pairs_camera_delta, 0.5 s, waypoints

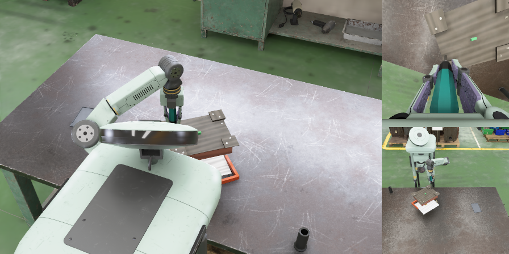R -68 -24 1670, 1 73 68, 100 2 -2, 27. Base. Camera 1448, -1 -73 -69

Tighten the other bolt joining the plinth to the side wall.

position x=+2 y=+0 z=-2 rotation rx=+0.8 ry=+44.6 rz=+42.1 grip=-27
